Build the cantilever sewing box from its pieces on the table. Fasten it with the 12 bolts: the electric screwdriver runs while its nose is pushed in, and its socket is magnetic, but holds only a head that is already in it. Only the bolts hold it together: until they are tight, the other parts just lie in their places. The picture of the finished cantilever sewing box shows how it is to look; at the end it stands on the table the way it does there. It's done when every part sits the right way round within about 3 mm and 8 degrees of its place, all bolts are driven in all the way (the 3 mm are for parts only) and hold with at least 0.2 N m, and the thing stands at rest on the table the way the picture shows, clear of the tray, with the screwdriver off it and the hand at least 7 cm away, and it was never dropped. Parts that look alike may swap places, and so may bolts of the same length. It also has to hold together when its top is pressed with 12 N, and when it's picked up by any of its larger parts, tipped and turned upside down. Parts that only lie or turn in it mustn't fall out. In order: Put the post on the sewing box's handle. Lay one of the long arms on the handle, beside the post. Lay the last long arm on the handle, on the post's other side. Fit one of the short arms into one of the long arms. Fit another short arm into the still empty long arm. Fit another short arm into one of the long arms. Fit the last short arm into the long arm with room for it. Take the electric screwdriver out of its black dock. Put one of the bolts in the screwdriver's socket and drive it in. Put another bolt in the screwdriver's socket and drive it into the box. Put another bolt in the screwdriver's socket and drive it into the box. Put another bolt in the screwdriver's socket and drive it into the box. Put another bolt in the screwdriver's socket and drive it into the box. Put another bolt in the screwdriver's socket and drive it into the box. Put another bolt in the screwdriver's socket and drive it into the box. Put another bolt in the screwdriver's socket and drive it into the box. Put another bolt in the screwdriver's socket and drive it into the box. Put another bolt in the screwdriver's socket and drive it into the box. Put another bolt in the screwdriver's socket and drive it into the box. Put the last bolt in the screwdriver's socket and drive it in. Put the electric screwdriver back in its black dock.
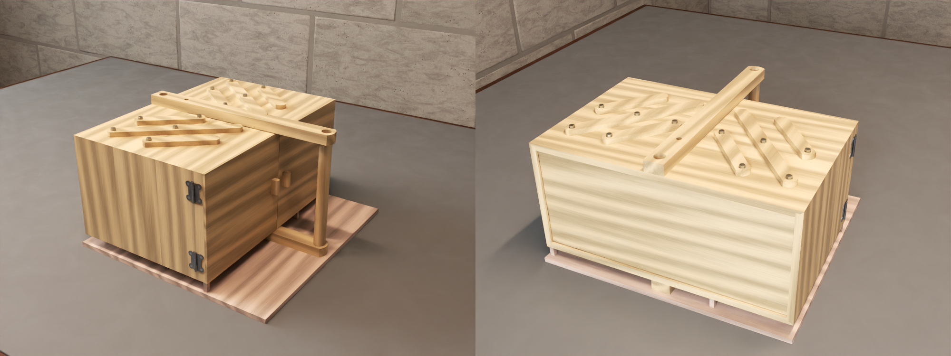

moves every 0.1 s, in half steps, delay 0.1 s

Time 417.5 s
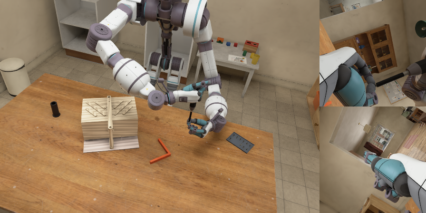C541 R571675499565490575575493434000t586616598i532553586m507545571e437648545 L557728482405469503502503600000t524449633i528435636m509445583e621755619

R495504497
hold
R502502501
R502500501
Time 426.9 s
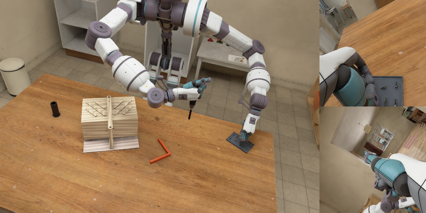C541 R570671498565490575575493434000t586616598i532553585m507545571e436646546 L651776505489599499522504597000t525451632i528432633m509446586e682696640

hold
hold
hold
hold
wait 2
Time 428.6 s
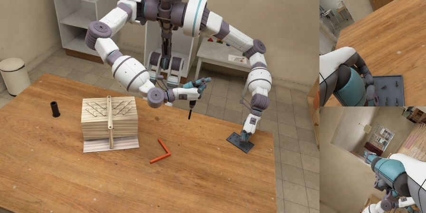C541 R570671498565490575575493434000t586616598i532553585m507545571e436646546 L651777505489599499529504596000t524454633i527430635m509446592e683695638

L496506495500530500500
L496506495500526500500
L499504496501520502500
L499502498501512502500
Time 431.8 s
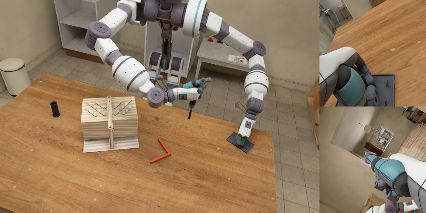C541 R570671498565490575575493434000t586616598i532553585m507545571e436646546 L646784505489599500526503596000t524454633i527430635m509446592e683696635

hold
hold
Lt500501500
Lt500497500i501503500
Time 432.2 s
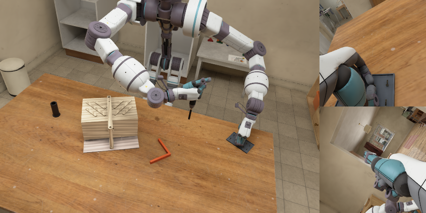C541 R570671498565490575575493434000t586616598i532553585m507545571e436646546 L646785505489599500526503596000t525453633i527430635m509446592e683696635

Lt500496500i501505500
hold
Lt500501500i499500500
Lt500498499i500502499m500500499
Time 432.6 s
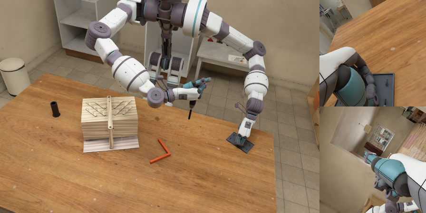C541 R570671498565490575575493434000t586616598i532553585m507545571e436646546 L646785505489599500526503596000t525450633i528433635m509446593e683696636

Li500503499m500501496
L500500500t500497499
L500496500m500500496
L500492500m500500496
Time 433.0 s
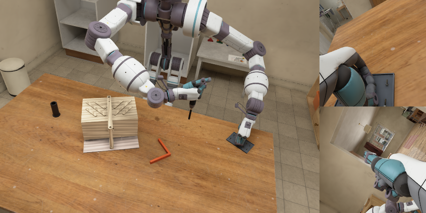C541 R570671498565490575575493434000t586616598i532553585m507545571e436646546 L646785505489599500526503596000t524450633i528434635m509446589e683697636

L498488501m500500496
L498484501m500500496
L498478501
L500480500m500499498
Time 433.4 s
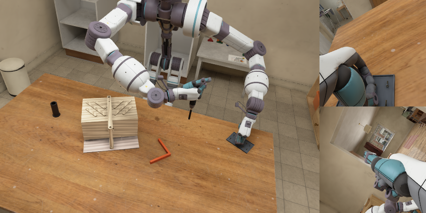C541 R570671498565490575575493434000t586616598i532553585m507545571e436646546 L646783505489599500526503596000t524450633i528434635m509446585e683696636

L501490502
hold
Lm500500499
hold
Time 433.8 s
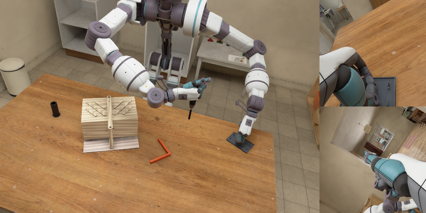C541 R570671498565490575575493434000t586616598i532553585m507545571e436646546 L646780505489599500526503596000t524450633i528434635m509445583e684695637

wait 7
L500498500
L495496497499500504500
L488492495500500508500
L476486491503498516500
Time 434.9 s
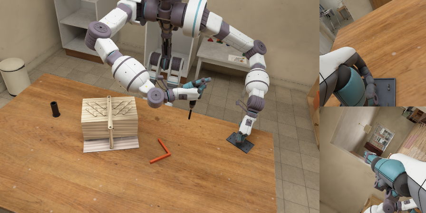C541 R570671498565490575575493434000t586616598i532553585m507545571e436646546 L645780505487599499526504596000t524450633i528434635m509445582e684695637

R498498499 L465480488505498522500
R495500497 L454474485505498530500
R495502497498500501500 L444470482504498534500t501497499
R498504499 L440468481505498536500
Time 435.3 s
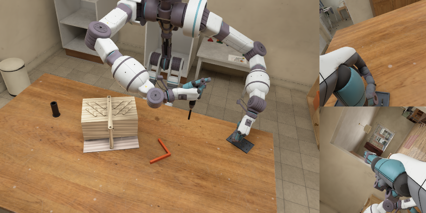C541 R569671498565490575575493434000t586616598i532553585m507545571e436646546 L637775502471596502524505597000t524450633i528434635m509445582e683696634

R499506498 L438466483505498538500i501503498
L438464483505498538500
L441466485505498538500
L441466485505498538500t500497498
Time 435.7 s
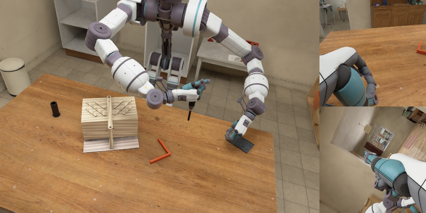C541 R569672497565490575575493434000t586616598i532553585m507545571e436647545 L623768499447585505521507598000t525450633i528434635m509445582e680703631

L443468484505496538500m500500499
L442468480505496538500t500496498m500499498e468544485
L440470481505498538500
L438470481505498538500m500499498
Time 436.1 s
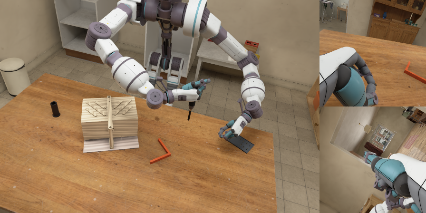C541 R569672497565490575575493434000t586616598i532553585m507545571e436647546 L610760495426567507517508598000t524450633i528434635m509445581e674712628

L437474486505498538500
L437470486505496538500
L436468484505496538500m500500499
L436468484505496538500
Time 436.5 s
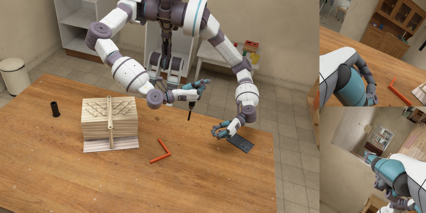C541 R569672497565490575575493434000t586616598i532553585m507545571e436647546 L596753492411545508513508599000t524450633i528434635m509444579e665723625

L436468484505498538500e450550486
L435470485505498538500
L434470483505496538500t501496498
L434470483505496538500
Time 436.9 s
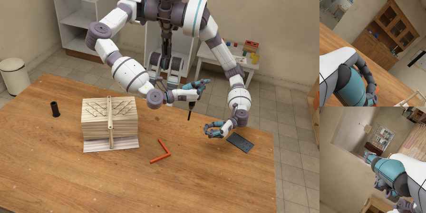C541 R569672497565490575575493434000t586616598i532553585m507545571e436647546 L583745488402519507509507599000t524450633i528434635m509444579e655733623

L434470483505498538500
L436472482505498536500
L436474484505496536500
L440470487505496536500e430542496
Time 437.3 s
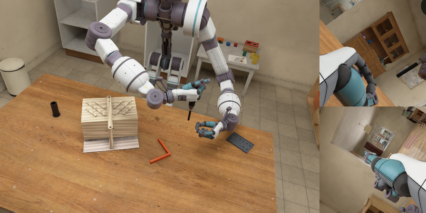C541 R569672497565490575575493434000t586616598i532553585m507545571e436647546 L569738484400493506506505600000t524450633i528434635m509444579e641744620

L445470490504496532500
L455470491503498524500
L467474493503498518500
L482480495502498512500
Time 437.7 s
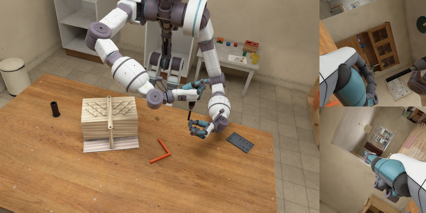C541 R569672497565490575575492434000t586616598i532553585m507545571e436647546 L559731482404473504503503600000t524450633i528434635m509444579e627751619

L493488498
L500492500
hold
hold
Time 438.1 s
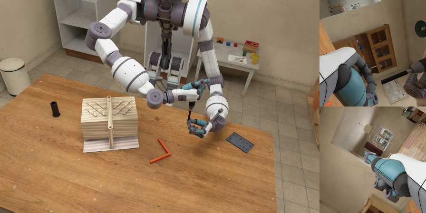C541 R569672497565490575575493434000t586616598i532553585m507545571e436647546 L557729482405469503502503600000t524450633i528434635m509444579e624753618

hold
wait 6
R498504501
R498514501
R498518501
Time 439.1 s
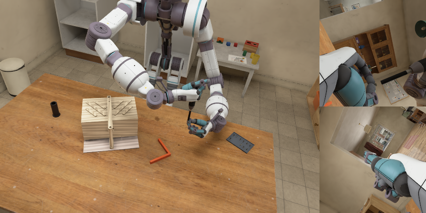C541 R569673497565490575575492434000t586616598i532553585m507545571e436647546 L557729482405469503502503600000t524450633i528434635m509444579e624753619

R500514500
L500498500
R502502501498500501500
R503500503 L500498500
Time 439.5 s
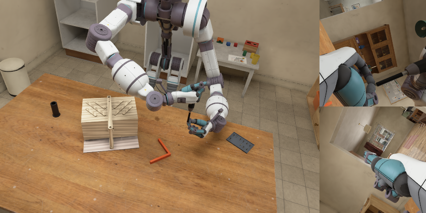C541 R569675497565490575575492434000t586616598i532553585m507545571e436649546 L557729482405469503502503600000t524450633i528434635m509444579e624753619

R504502505
R506500505
R506500505
R505500503
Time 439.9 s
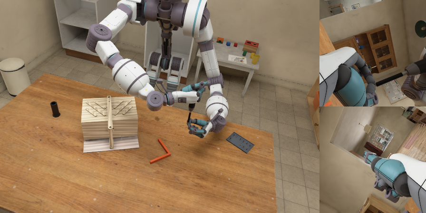C541 R570675498565490575575492434000t586616598i532553585m507545571e437649546 L557729482405469503502503600000t524450633i528434635m509444579e624753619

Li500503499
Lt502496498
R501498502
hold
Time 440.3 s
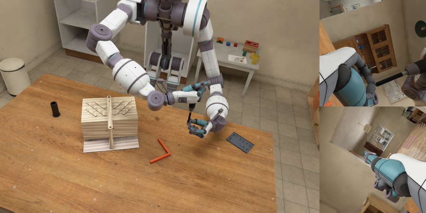C541 R570676498565491575575492434000t586616598i532553585m507545571e437649545 L558729482405469503502503600000t525450633i528434635m509444579e624753619

hold
hold
R500500500 L501498502505500494500
L501498502509500487500
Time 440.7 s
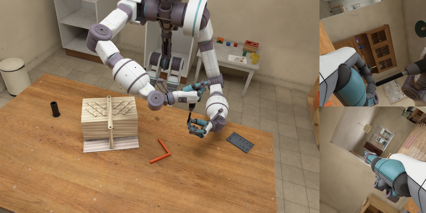C541 R570675498565491575575492434000t586616598i532553585m507545571e437649545 L557729482405469503502503600000t525450633i528434635m509444579e624753619

R500500500 L502496501510500484500
R500500500 L503496503509500483500
R503500497500512500500 L503498503508500485500t501496498
R508500493500528500500e459516515 L501496502507500488500
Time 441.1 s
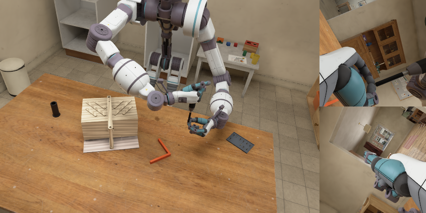C541 R570676498565491575575492434000t586616598i532553585m507545571e437649545 L558729482402480501502496600000t525450633i528434635m509444579e635747618

R510500491499540498500e446530521
R511498488499542498500
R513498488500542500500
R514498485500542500500
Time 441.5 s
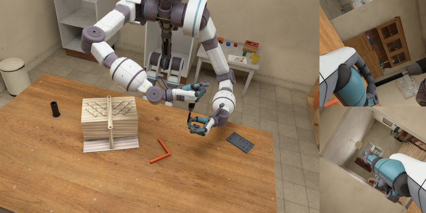C541 R573676495582490556555492417000t586616598i532553585m507545571e428654549 L558729482401484501502493600000t525450633i528434635m509444579e641743618

R509500489500530500500
hold
R500496500499504498500
hold
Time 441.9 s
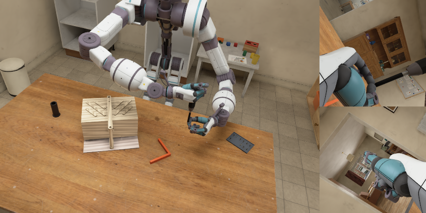C541 R575675492591491541541492409000t586616598i532553585m507545571e422665553 L558729482401484501502494600000t525450633i528434636m509444579e641743618

hold
hold
hold
R505500496500512500500 L500500500502500499500
R509500489500528500500 L501502502503500497500
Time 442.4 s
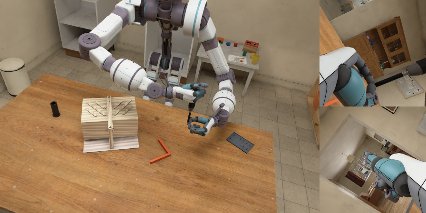C541 R575676492591490541540492409000t586616598i532553585m507545571e422666553 L558729482401484501502493600000t525450633i528434636m509444579e641743618

R509502487500534500500
R505498490500532500500 L499500502501500498500
R505496490500530500500 L498498501501500498500
R505498488499532498500 L500500500
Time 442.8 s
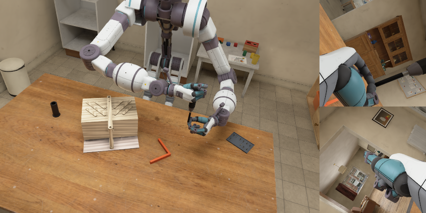C541 R577676489597490523522492403000t586616598i532553585m507545571e423690561 L558729482401485501502492600000t525450633i528434635m509444579e644742618

R504498486499534498500i500501495e584664575 L502500499501500498500
R504500484500536500500 L501502502
R502496480499538498500e613630576 L500498500502500499500
R502500479499542498500e633624580
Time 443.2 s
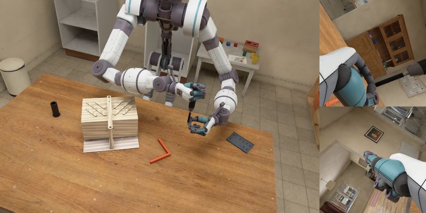C541 R578676485600490501500491400000t585617598i532553585m507545571e437720574 L558729482401487500502491600000t525450633i528434635m509444579e646741617

R502496479499544498500 Lt500496498
R500498481500544500500e640582574
R499498482500544500500i500501496e621554559 L501498502
R498496486500532500500e569524527
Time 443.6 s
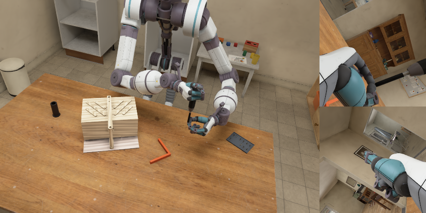C541 R578676480596490473473492404000t585617598i532553585m507545571e462741589 L558729482401487500502490599000t525450633i528434635m509444579e646740617

R502498499500502500500e470482476 L498502501501500498500
R502496508500482500500e413454449 L498500499501500496500
R497498503500484500500 L498498499502500493500
R498500501 L500500500506500492500
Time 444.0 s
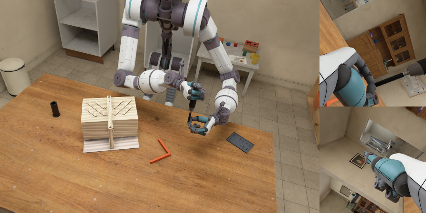C541 R578675479594489467466491406000t585617598i532553585m507545570e462740588 L558729482401488500502490599000t525450633i528434635m509444579e647739617

R505496503 L505498503506500492500
R505488503501498502500
R502486499 L501500502501500496500
R498482499
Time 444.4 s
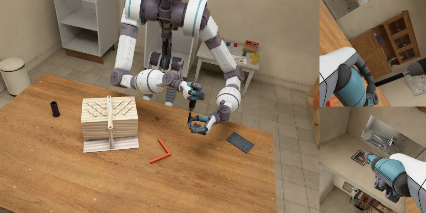C541 R578675479595489470469492405000t585617598i532552585m507545570e458737586 L559729482400493500501487599000t525450633i528434636m509444579e653734615

R498478501 Li500502499
R501476502 Lm500501502
L500500500501500502500t500497498i501502499
Lt500496498
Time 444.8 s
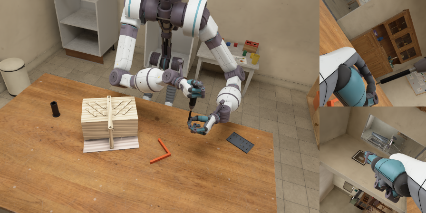C541 R578671479595489471470492405000t585617598i532552585m507545571e458736584 L558729482400494500501487599000t525449633i528435635m509444579e654733615

Lm500499500
Li500503499m500499499
hold
Lm500500499
hold
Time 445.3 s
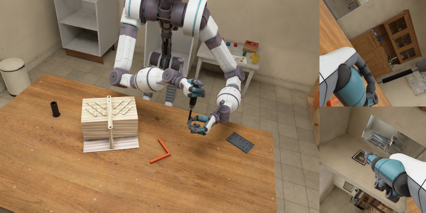C541 R578671479595489471470492405000t585617598i532552585m507545571e458735584 L558729482400493500501486599000t525449633i528436635m509444580e654734615

hold
hold
hold
hold
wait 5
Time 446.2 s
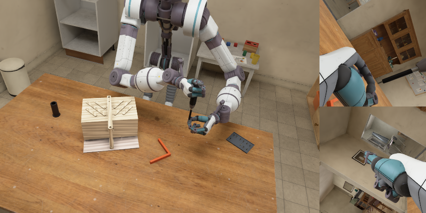C541 R578671479595489471470492405000t585617598i532552585m507545571e458735584 L558729482400493500501486599000t524449633i528436635m509444579e654734615

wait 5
R498496501
R496494499503500503500
R486492496505502503500
R470492492507502502500
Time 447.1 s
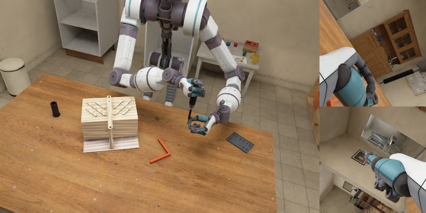C541 R577670479595490470470493405000t585617598i532552585m507545571e458735583 L558729482400493500501486599000t524449633i528436635m509444579e654734615

R452492487511502503500e452478487 L497500503499502498500i500502499
R430490482518502503500e430466482 L489500505496504495500t500499499i500499500m500501504
R414486478521502502500e412456479 L476498511493506492500t500503500i500496501m500502509
R404482479524502503500e399446479 L460500521491510486500t500505500i499494501m500501509
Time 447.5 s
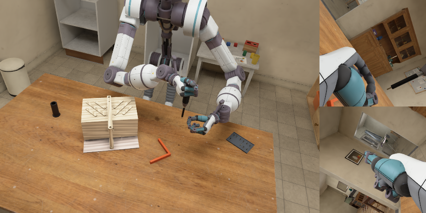C541 R566669476594493468468502405000t585617598i532552585m507545571e450732581 L557729483400496502502488599000t524449633i528435635m509445581e654733614

R400470487524500503500e394434480 L446500527488514481500m500500508
R401462497522498504500e386424485 L434500531484518476500m499500506
R402462507522494504500 L425502536482522474500m500500503
R403462517520492504500e384422504 L420500539481522472500m500500502e526458442
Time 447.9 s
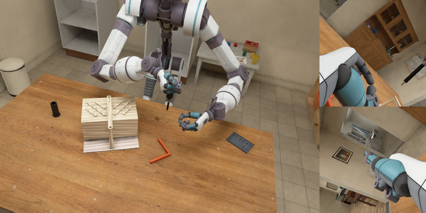C541 R546663473594498467468517407000t585617598i532552585m507545571e430720579 L545730489401511512512496599000t524454633i527430636m509446591e657730609

R405468525520490502500e384424517 L416498540483522472500
R406478533518486503500 L418498540483520472500
R406488541513484502500e383432548 L416500540481522472500
R406494550511482501500 L417500542480522470500
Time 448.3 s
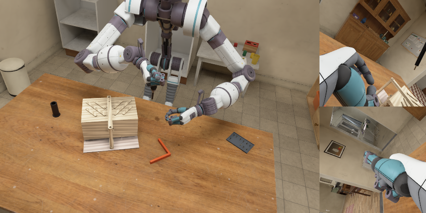C541 R527658479597502474475529408000t585617598i532552585m507545571e407707582 L528731498408532524527505596000t524454633i527429636m509446592e662721597

R410498555508480498500 L417498542480522470500
R414498560503478497500e401444580 L417498542481522472500
R417500565499478498500 L416498540481522472500
R422504568497480497500 L416498540481520472500
